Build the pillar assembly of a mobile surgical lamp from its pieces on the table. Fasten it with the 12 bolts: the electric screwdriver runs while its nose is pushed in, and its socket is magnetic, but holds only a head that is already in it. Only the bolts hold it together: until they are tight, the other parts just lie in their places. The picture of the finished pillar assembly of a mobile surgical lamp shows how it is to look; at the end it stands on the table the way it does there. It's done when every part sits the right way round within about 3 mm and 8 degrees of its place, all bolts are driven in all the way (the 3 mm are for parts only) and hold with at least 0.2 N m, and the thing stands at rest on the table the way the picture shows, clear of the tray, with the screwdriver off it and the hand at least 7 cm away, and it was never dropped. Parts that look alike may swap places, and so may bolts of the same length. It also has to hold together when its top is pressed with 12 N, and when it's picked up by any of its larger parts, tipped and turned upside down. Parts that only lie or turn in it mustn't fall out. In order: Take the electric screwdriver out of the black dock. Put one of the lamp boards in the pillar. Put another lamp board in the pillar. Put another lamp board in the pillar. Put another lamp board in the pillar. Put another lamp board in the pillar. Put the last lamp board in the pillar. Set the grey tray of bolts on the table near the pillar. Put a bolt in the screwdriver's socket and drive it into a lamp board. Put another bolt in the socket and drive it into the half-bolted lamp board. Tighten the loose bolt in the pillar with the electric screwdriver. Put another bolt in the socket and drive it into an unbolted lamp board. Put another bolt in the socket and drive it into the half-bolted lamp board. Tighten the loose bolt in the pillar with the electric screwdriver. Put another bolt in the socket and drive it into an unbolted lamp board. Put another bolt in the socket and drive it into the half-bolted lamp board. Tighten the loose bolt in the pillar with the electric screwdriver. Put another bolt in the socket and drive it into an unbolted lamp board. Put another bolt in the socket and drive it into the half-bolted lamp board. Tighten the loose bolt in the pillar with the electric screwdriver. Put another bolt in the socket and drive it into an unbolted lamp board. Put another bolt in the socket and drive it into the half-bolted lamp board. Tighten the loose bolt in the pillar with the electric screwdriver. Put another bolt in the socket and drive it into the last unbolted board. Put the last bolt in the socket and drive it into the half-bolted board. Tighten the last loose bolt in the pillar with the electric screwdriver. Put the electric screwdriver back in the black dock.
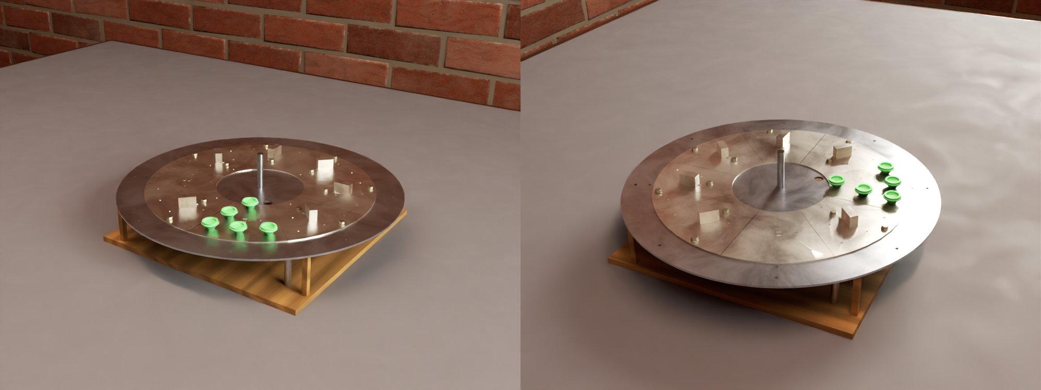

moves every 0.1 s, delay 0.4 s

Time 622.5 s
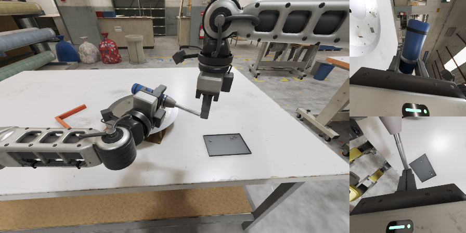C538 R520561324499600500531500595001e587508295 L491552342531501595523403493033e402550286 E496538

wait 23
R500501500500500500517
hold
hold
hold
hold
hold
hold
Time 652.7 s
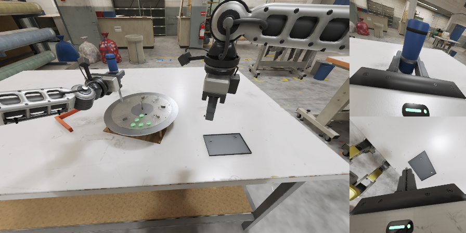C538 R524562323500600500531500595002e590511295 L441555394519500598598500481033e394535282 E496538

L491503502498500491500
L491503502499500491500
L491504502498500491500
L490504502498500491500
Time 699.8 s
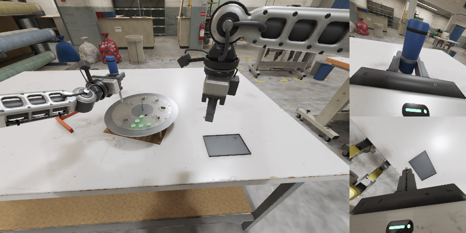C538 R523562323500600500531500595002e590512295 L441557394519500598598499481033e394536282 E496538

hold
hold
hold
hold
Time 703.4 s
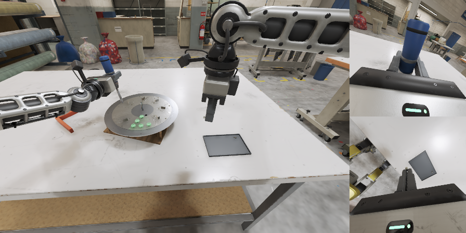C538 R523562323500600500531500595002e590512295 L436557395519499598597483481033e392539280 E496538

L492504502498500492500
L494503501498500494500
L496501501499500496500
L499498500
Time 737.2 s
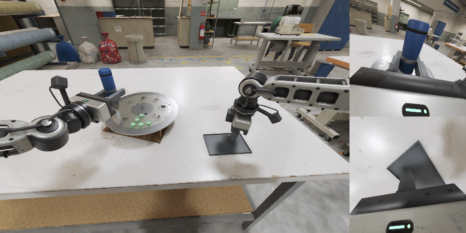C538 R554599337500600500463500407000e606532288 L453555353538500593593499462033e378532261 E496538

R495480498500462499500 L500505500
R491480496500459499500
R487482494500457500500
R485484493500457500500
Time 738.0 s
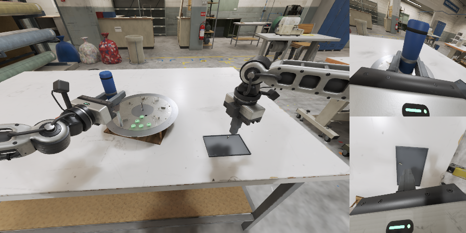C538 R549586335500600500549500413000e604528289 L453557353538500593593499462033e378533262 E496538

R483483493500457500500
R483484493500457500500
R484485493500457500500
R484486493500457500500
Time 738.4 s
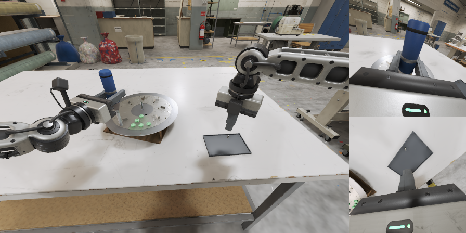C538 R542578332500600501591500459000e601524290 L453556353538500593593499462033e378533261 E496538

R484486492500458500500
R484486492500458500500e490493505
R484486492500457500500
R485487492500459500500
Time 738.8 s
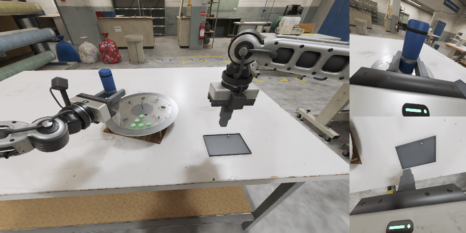C538 R535572329500600501598500521000e598522293 L453556353538500593593499462033e378533261 E496538

R486488493500464500500
R488490495500471500500
R492492496500479500500
R495495497500487500500
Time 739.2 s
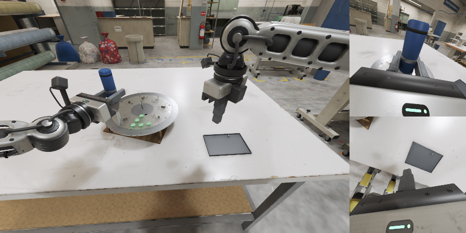C538 R529565325500600500567500574000e593520295 L453555353538500593593499462033e378532261 E496538

hold
hold
R500500500
hold
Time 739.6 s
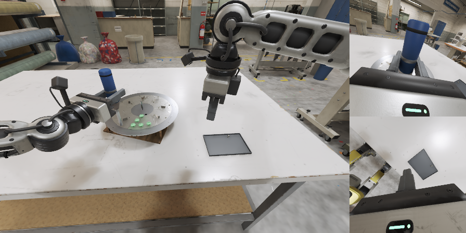C538 R524561323499600500534500594000e590519297 L453555353538500593593499462033e378532261 E496538

hold
hold
hold
hold
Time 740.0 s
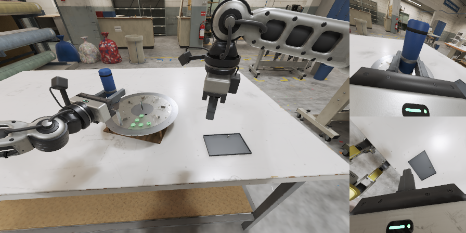C538 R524561323500600500532500595000e590519297 L453555353538500593593499462033e378532261 E496538

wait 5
L500500500
L499501500499500499500
L497501501499500497500
L495502502498500495500
L493502503497500494500
L493503503497500493500
L492503504497500493500
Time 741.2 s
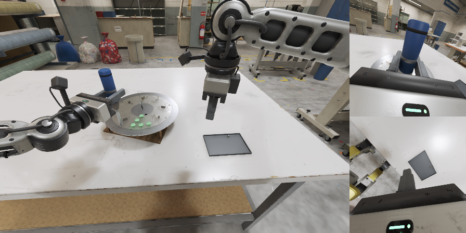C538 R524561323500600500532500595000e590519297 L453555353538500593593498462033e378533261 E496538

L492503504497500492500
L492502504496500492500
L492503504497500492500
L492503504497500492500
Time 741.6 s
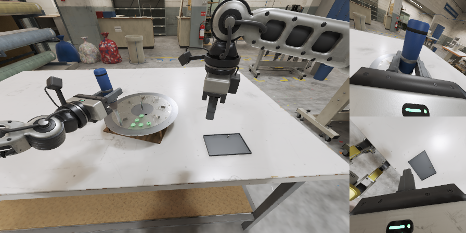C538 R524561323500600500532500595000e590519297 L450556355538500593592487462033e377534259 E496538

L492503504497499491500
L492504504497499492500
L494503503498500493500
L495503502498500494500
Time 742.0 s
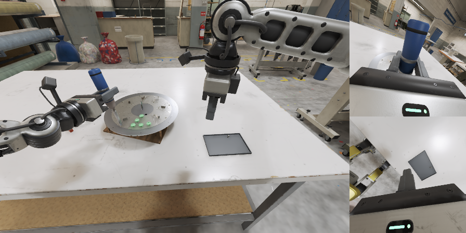C538 R524561323500600500532500595000e590519297 L446556356538501592589475463033e376536257 E496538

L497501502499500496500
L499499501499500498500
L500493500
L500486499
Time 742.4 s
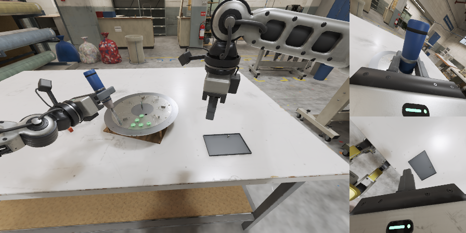C538 R524561323500600500532500595000e590519297 L443557358538501593586464465033e375537256 E496538

L500477499501500500500
L500474499502500503500
L500472499504500509500
L500471499506500514500
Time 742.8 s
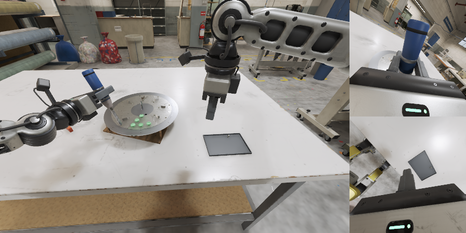C538 R524561323500600500532500595000e590519297 L443555358538501592586462465033e375536255 E496538

L499474500507500517500e501480498
L499480500508500518500
L500486500507500515500
L500492500504499510500
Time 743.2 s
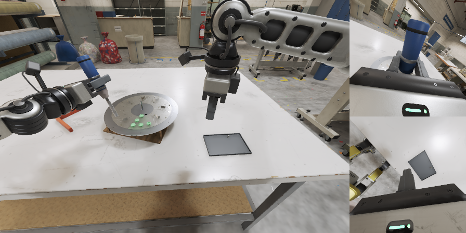C538 R524561323500600500532500595000e590519297 L443544357538500592589474463033e374531254 E496538

L500496501502500505500
hold
L500499500
hold
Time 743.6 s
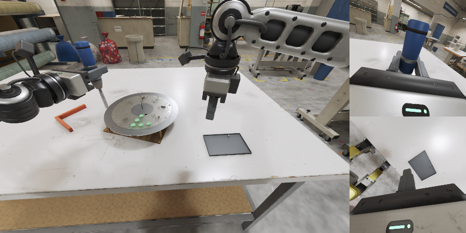C538 R524561323500600500532500595000e590519297 L443538357538500593593498462033e375525253 E496538

hold
hold
hold
hold
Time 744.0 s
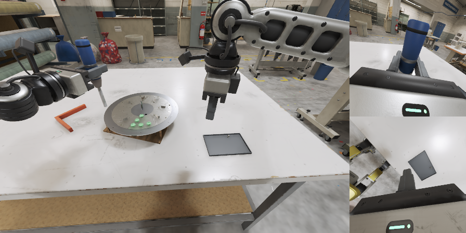C538 R524561323500600500532500595000e590519297 L443537357538500592592499462033e375525253 E496538

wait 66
R501501501500502500514
R503505502500506500509
R507509504500514500500
R511514507500523500500
R515519510500531500500
R518522512500537500500e512506494
R520524513500541500500
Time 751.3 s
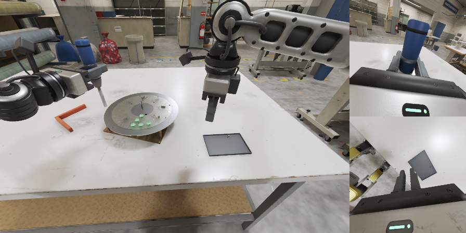C538 R525563324500600500538500593008e591520297 L443537357538500592592499462033e375525253 E496538

R521524513500543500500
R522526513500543500500
R521527513500542500500
R520527513500542500500
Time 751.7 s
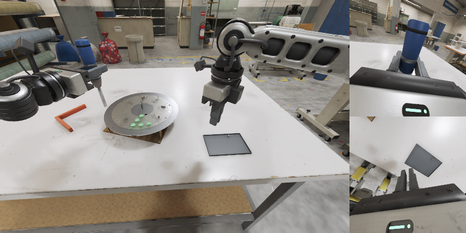C538 R531571328500600500576500565008e596523294 L443538357538500592592499462033e375525253 E496538

R519526513500543500500
R518524512500541500500e505506497
R517521510500536500500
R514516508501529500500
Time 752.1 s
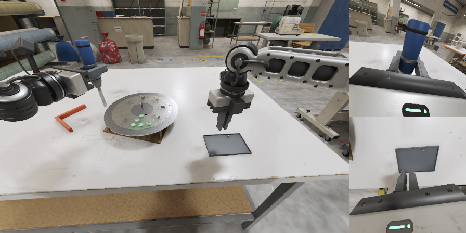C538 R540582333500600500600500507008e600528292 L443538357538500592592499462033e375525253 E496538

R509512506500520500500
R505507504500511499500
R502503501500505499500
hold
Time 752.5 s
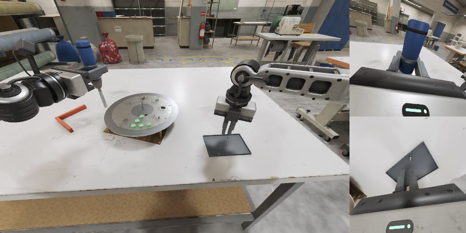C538 R548593338500600500588500452008e602532291 L443538357538500592592499462033e375525253 E496538

hold
hold
hold
R500500500
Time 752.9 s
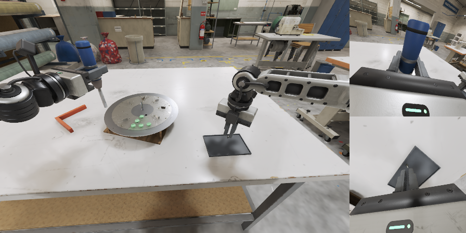C538 R550595340500600500579499439008e602532291 L443538357538500592592499462033e375525253 E496538

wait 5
R500501500500499500500
R500503500
R500506500500499501500
R501509500500498501500
R502509501500498500500
R501509501
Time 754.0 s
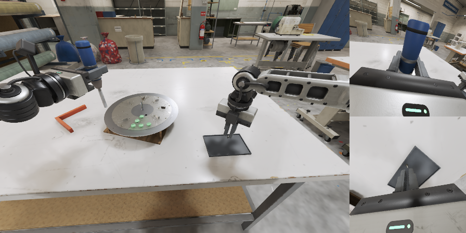C538 R550596340500600500580499440008e602533291 L443538357538500592592499462033e375525253 E496538

R500506500
R500504499
hold
hold
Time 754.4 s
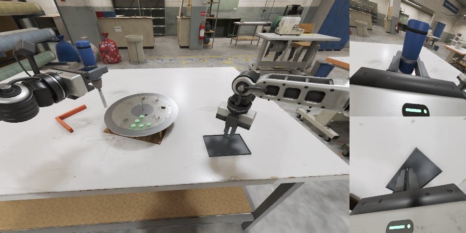C538 R550600340500600500582500442008e602534291 L443538357538500592592499462033e375525253 E496538

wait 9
L501500500
L504501499499499497500
R499501499 L509502497497499492500
L516504495495499486500
R499501499500499500500 L522506493493499481500
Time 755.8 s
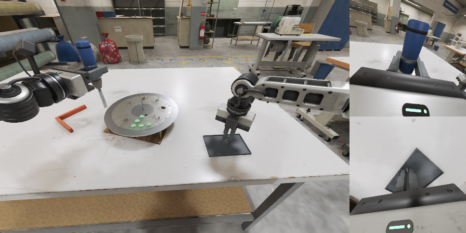C538 R550601340500600500582500442008e602535291 L443538357538500592592499462033e375525253 E496538

L527508492491499477500
R499501499500500500492 L531509491490499474500
L532509491490499472500
R500501500 L531509491490499472500
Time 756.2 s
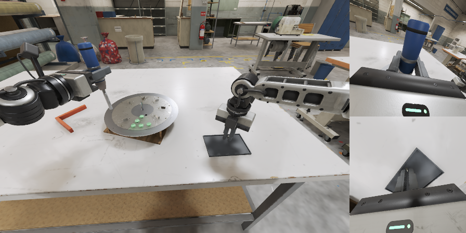C538 R550601340500600500581500442008e602535291 L447540356537500593592483464033e376527257 E496538

L531509491491499473500
L531509491490499473500e517512525
L531508491490499472500
R500499501500499500500 L531508491490499473500
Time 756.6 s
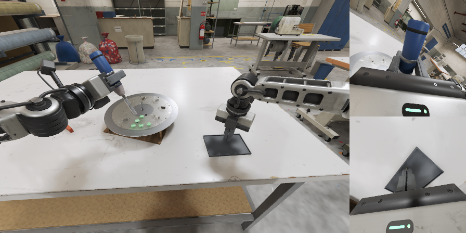C538 R550601339500600500582500442002e602534291 L460544352535500594578445471033e381531266 E496538

R500494501500496500500 L531510490491499476500
R500487501500492500500 L529509490493499480500e523516522
R498479499500483500500e501492499 L525507491495499486500
R495474497500474500500 L522505492497500491500
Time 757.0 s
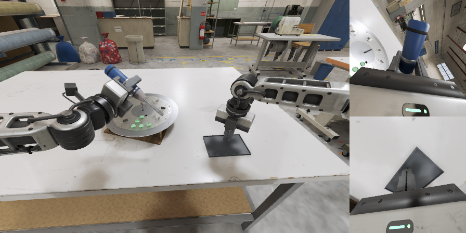C538 R550601340500600500582500442002e602535291 L473548348533500595549415483033e388539276 E496538

R489469494500466500500 L518503494
R484471490500460500500 L514505495
R480471488500457500500 L510502497
R477472485500456500500 L506500498500500500500
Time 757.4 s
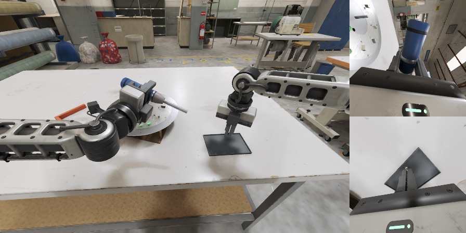C538 R549594339500600500591500459002e602531291 L485552344531501595525404493033e397543284 E496538

R475473483500456500500 L502500499
R474473482500456501500
R474473483500457501500e487486506
R476474485500458500500
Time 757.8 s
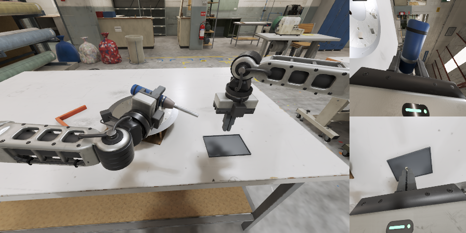C538 R542582335500600500599500516002e600527292 L490554343531501595523403493033e402546287 E496538

R478477486500462500500
R481481488500469500500
R486487492500478500500
R492492495500486500500
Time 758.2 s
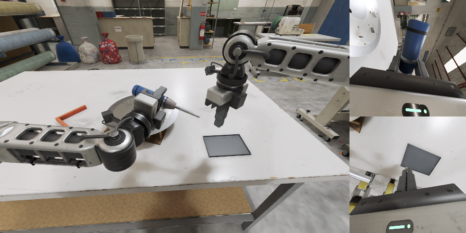C538 R531570328499600500569500572002e595522295 L491553342531501595523403493033e402546287 E496538

R497496498
hold
R500500500500500500500
hold
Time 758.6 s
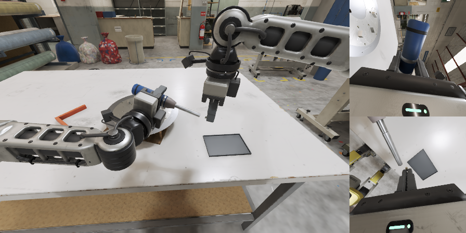C538 R524563324500600500534500594002e590519297 L491553342531501595523403493033e402546287 E496538

hold
hold
hold
hold
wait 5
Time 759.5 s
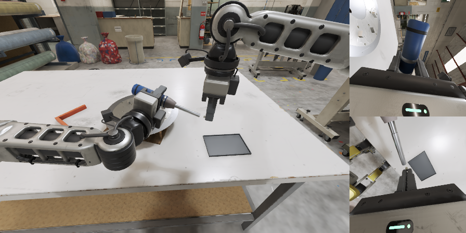C538 R524562323499600500531500595002e590519297 L491553342531501595523403493033e402546287 E496538

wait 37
R499500500
R497499499
R495499500
R494498500
R495498501
R496498501
R497499501
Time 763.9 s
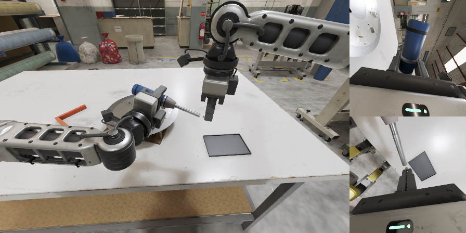C538 R523562323499600500531500595002e589519297 L491553342531501595523403493033e402546287 E496538

R497499500
R496499500 L501499500
R495499501
R495498501
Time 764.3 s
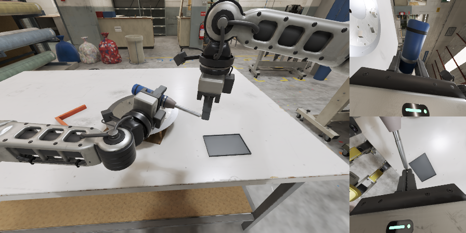C538 R521562324500600500531500595002e588518298 L490553342531501595523403493033e402546287 E496538

R495498501
R495498501
R495498501
hold
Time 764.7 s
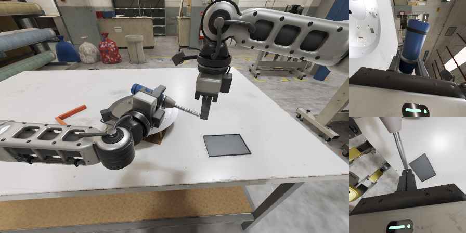C538 R520561324500600500532500595002e586518299 L490553343531501595523403493033e401545287 E496538

R497500500
R498500499
R500499499
R501500499
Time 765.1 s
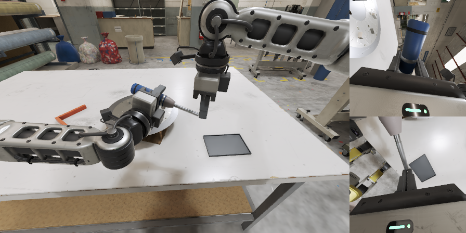C538 R519561324501600500532500595002e586518299 L490553343531501595523403493033e401545287 E496538

R502501499
hold
hold
hold
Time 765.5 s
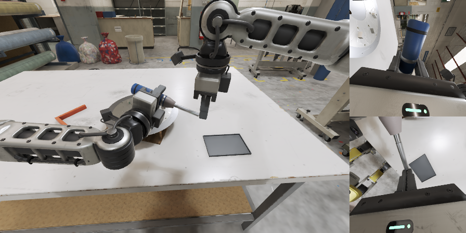C538 R520561324500600500532500595002e586518299 L490553343531501595523403493033e401546287 E496538

hold
hold
R500500500
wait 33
R500500500500500500516
hold
hold
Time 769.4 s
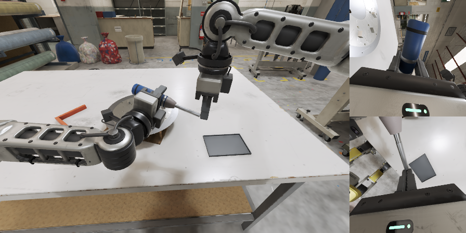C538 R520562324499600500531500595002e587518299 L491553343531501595524403493033e402546287 E496538

hold
hold
hold
hold
hold
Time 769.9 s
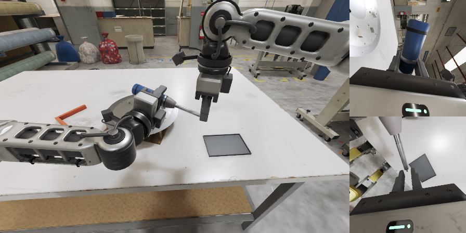C538 R520562324499600500531500595018e587518299 L491553342531501595523403493033e402546287 E496538

R501500499
R504500499 L498499501
R507501498 L495498502500500501500
R514500498 L490496504502500505500
R523497497 L485495507503500510500
R533494497 L481494511505500517500
R540491498 L477493515507499523500
R544489499 L475492517509499527500
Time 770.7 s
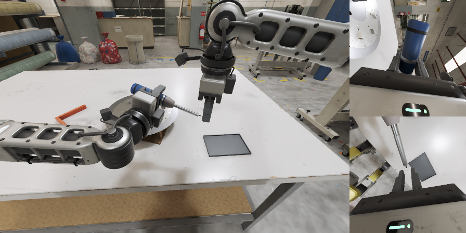C538 R523562323499600500531500595018e590519297 L489552343531501595526404492033e400545286 E496538

R545487500 L473491518509500529500
R546487500e525499475 L473491519509500530500e487475486
R547486500499500499500 L474491519510499531500
R545487499 L475491519510499531500
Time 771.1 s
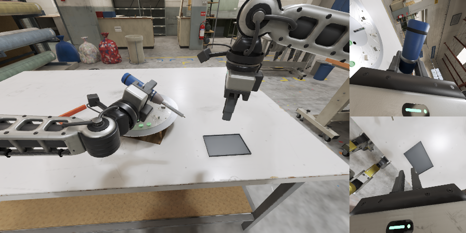C538 R540558322499600500531500595018e602520289 L479550349531501595555418483033e393537281 E496538

R538489499 L474491518510499530500
R529492500 L475494516509500529500
R520494500 L478497514508500526500e496486492
R511496499 L483503512506500520500
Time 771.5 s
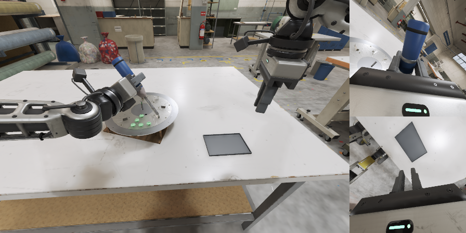C538 R559552322500600499531501595018e612520279 L468546358530501595585453474033e388527276 E496538

L488511509504499514500
L492517505502499508500
L496517502501500504500
R500500500 L498513501
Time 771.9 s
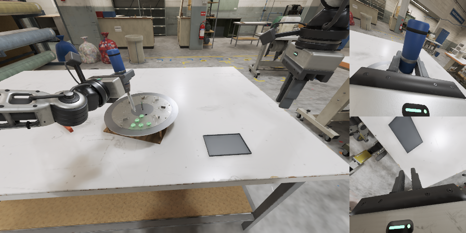C538 R568550322500600499531501595018e615521274 L459545364530500595595491470033e386523272 E496538

L500508500
L501503500
hold
hold
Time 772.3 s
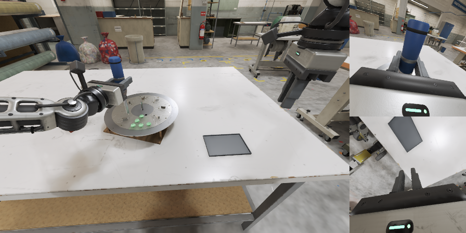C538 R568550322500600499531501595018e616521274 L457552365529501596596500471033e386526273 E496538

hold
hold
hold
hold
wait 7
